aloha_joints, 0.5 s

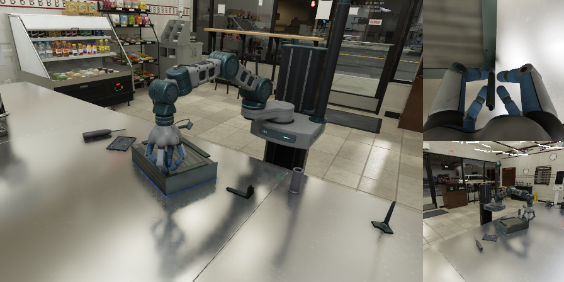R joints 26 -18 55 53 -7 71 -29, 730 -126 877, 2 4 -100, 89 46 3, 31, tips 0 -28 153, 22 0 152, 0 22 151, -22 0 152. Torso joints 562. Base. Camera 1331 456 1358, -76 -51 -41, -57 82 5
[0.455, -0.314, 0.966, 0.921, -0.126, 1.237, -0.506, 0.19, 0.000, -0.028, 0.153, 0.022, 0.000, 0.152, 0.000, 0.022, 0.151, -0.022, 0.000, 0.152, 0.562, 0.000, 0.000, 0.000]

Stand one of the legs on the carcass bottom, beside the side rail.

[0.473, -0.339, 0.976, 0.929, -0.120, 1.217, -0.504, 0.29, 0.000, -0.033, 0.157, 0.032, 0.000, 0.157, 0.000, 0.033, 0.158, -0.034, 0.000, 0.158, 0.562, 0.000, 0.000, 0.000]
